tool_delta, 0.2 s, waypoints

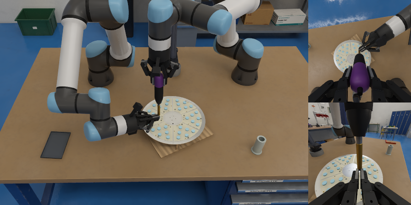R 3 865 780, 83 27 49, 51 -1 -86, 3. L 21 664 795, 0 100 -1, -99 0 12, 35. Camera 1034, 0 70 71, 100 0 0

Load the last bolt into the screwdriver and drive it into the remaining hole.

R495501496500500500512 L500501493500500500490
